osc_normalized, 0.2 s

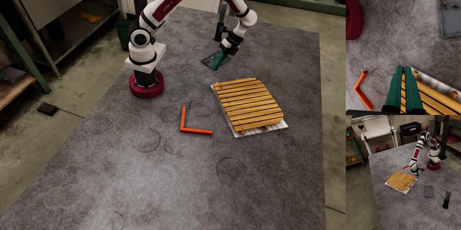R 294 153 94, -32 -29 -90, 60 67 -43, 6. Camera 403 -648 745, -23 56 -79, 93 38 0

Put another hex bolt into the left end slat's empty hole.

[0.096, -0.097, 0.006, -0.077, -0.413, -0.076, 0.91]
